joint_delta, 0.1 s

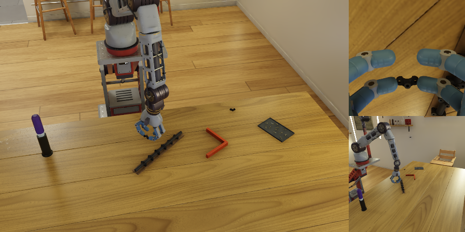R joints -11 56 113 -24 20 -15, 667 56 49, -8 -16 -98, 65 74 -17, 22, tips 18 -19 131, 18 19 131, -18 20 131, -18 -19 131. Torso joints 531. Base. Camera 1806 -79 1125, -75 17 -64, 21 98 1

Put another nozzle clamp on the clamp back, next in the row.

R442505495475459642499t500500500i500500500m500496499r500503499
